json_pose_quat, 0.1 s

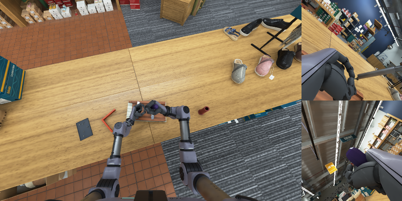R 370 36 1063, -53 83 19, 79 39 48, 0, tips 35 64 103, 21 39 66, 5 38 66, -11 34 62, -26 31 59. L 459 36 868, 33 -93 -13, -94 -34 1, 0, tips 15 -40 107, 21 -51 109, 5 -44 67, -12 -42 59, -27 -39 54. Base. Head 0 69. Camera 216 0 1645, 36 0 -93, 0 -100 0
{"right": {"position": [0.370, 0.036, 1.063], "rotation": [0.561, -0.155, -0.616, -0.531], "gripper": 0.000, "thumb": [0.035, 0.064, 0.103], "index": [0.021, 0.039, 0.066], "middle": [0.005, 0.038, 0.066], "ring": [-0.011, 0.034, 0.062], "little": [-0.026, 0.031, 0.059]}, "left": {"position": [0.459, 0.036, 0.868], "rotation": [0.384, 0.617, -0.430, 0.536], "gripper": 0.000, "thumb": [0.015, -0.040, 0.107], "index": [0.021, -0.051, 0.109], "middle": [0.005, -0.044, 0.067], "ring": [-0.012, -0.042, 0.059], "little": [-0.027, -0.039, 0.054]}, "base": [0.000, 0.000, 0.000], "head": [0.000, 1.200]}

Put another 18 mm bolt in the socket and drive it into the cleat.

{"right": {"position": [0.370, 0.035, 1.064], "rotation": [0.559, -0.155, -0.619, -0.530], "thumb": [0.035, 0.065, 0.102], "index": [0.021, 0.045, 0.059], "middle": [0.006, 0.047, 0.058], "ring": [-0.010, 0.042, 0.053], "little": [-0.027, 0.040, 0.046]}, "left": {"rotation": [0.390, 0.615, -0.438, 0.526], "thumb": [0.016, -0.042, 0.107], "index": [0.021, -0.047, 0.106], "little": [-0.028, -0.039, 0.054]}}
